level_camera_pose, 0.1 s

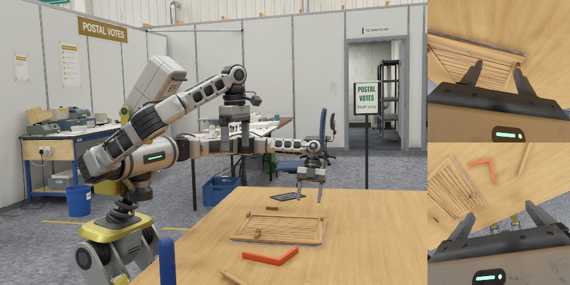R 60 167 1346, 0 100 0, -53 0 -85, 110. L 360 442 1745, -20 92 -34, 94 8 -33, 68. Base. Camera 529, 0 12 99, 100 4 0
R515542587500600500447500415110 L590611686480592466594508467068 B500500500

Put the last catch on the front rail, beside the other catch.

L584610697472587459592512462068
